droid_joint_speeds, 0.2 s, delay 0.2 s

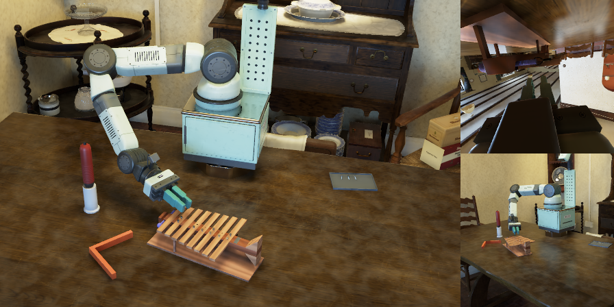R joints 76 87 44 119 46 30 14, 399 -32 100, 48 85 -23, -87 49 -4, 16. Camera 1684 339 1072, -84 -16 -51, -21 98 4

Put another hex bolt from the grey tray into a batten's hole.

[-0.69, -0.33, -0.26, -0.31, -0.58, 0.76, 0.41, 0.76]
